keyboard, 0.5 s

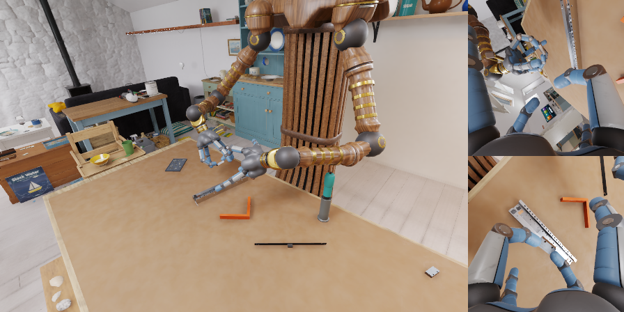R -119 600 1010, 39 84 -38, -77 7 -63, 33, tips 0 -27 163, 116 0 177, 0 26 164, -116 0 177. L -32 511 845, -65 41 64, 51 86 -3, 48, tips 0 34 163, 145 0 158, 0 -34 163, -146 0 157. Base. Camera 737, -4 49 87, 100 7 0

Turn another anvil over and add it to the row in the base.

R> d44 f55 s11 i21 e4 j19 x15 L> d76 f10 s78 k4 q9 l21
